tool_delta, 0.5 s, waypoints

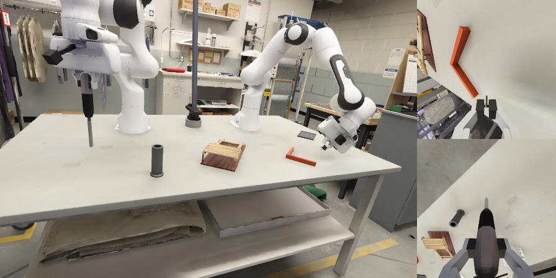R -329 98 640, 0 100 0, -96 0 29, 27. L 591 340 1006, -61 78 -12, 77 62 13, 6. Camera 406, 3 33 94, 100 -10 0

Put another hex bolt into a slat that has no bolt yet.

R500500499500500500473 L430391565500513570498
